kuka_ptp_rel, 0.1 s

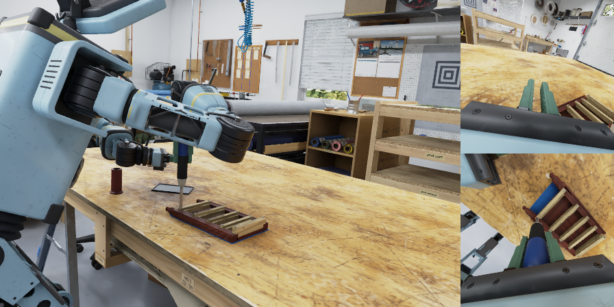R joints 93 39 -65 126 -98 108 22, 389 -154 190, 0 0 -100, 87 -49 0, 32. L joints 88 26 -106 117 -35 -68 -78, 497 -27 154, 87 -49 -7, -49 -87 2, 14. Torso joints 423. Base. Camera -310 -1119 447, 67 72 -19, 74 -67 6

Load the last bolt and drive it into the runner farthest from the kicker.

R: PTP_REL {A1 1.47, A2 0.17, A3 -0.53, A4 0.00, A5 1.12, A6 -0.30, A7 0.31}
R: GRIP(0.1)
L: PTP_REL {A1 0.51, A2 -0.05, A3 -0.33, A4 0.18, A5 0.18, A6 -0.28, A7 0.19}
SET_torso({t1 -0.9})
